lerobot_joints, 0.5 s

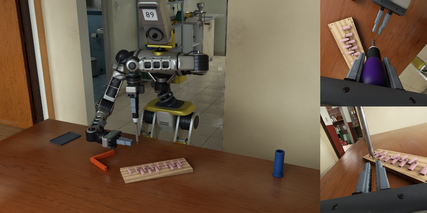R joints 28 12 -31 65 -68 73 -94, 453 32 92, -9 100 -5, 100 9 0, 10. L joints 106 24 -97 92 -75 89 -8, 451 68 267, 0 0 -100, -97 -26 0, 34. Torso joints 403. Base. Camera 1817 891 829, -84 -43 -33, -45 89 -2
{"right_j1.pos": 28.2, "right_j2.pos": 12.0, "right_j3.pos": -31.3, "right_j4.pos": 64.9, "right_j5.pos": -67.6, "right_j6.pos": 72.8, "right_j7.pos": -94.4, "right_grip.pos": 9, "left_j1.pos": 106.4, "left_j2.pos": 24.0, "left_j3.pos": -97.1, "left_j4.pos": 91.8, "left_j5.pos": -75.1, "left_j6.pos": 89.5, "left_j7.pos": -8.4, "left_grip.pos": 31, "t1.pos": 402.7, "forward.pos": 0.0, "left.pos": 0.0, "turn_left.pos": 0.0}

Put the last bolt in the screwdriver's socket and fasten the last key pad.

{"right_j1.pos": 28.1, "right_j2.pos": 15.1, "right_j3.pos": -29.7, "right_j4.pos": 64.7, "right_j5.pos": -65.7, "right_j6.pos": 75.9, "right_j7.pos": -95.1, "right_grip.pos": 9, "left_j1.pos": 102.5, "left_j2.pos": 20.5, "left_j3.pos": -98.3, "left_j4.pos": 75.8, "left_j5.pos": -77.9, "left_j6.pos": 89.2, "left_j7.pos": -20.7, "left_grip.pos": 22, "t1.pos": 402.8, "forward.pos": -0.2, "left.pos": 0.0, "turn_left.pos": 0.0}
